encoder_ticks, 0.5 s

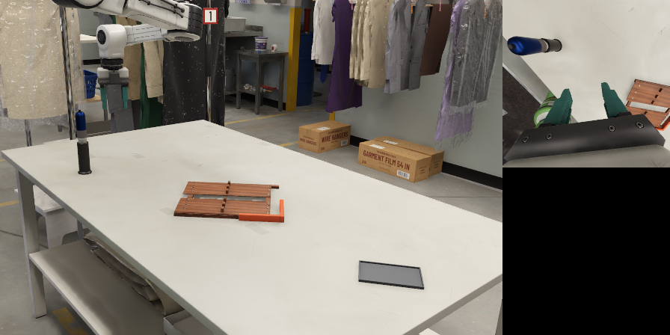R joints -8 75 -99 89 -105 81 29, 601 399 260, 0 -1 -100, 94 -34 0, 56. Torso joints 606. Base. Camera -189 -1248 644, 61 72 -32, 77 -64 3
1958,2905,920,3056,857,2969,2377,56,606,0,0,2048

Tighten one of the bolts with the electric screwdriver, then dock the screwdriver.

1766,2928,971,2911,897,2991,2341,56,606,0,0,2048
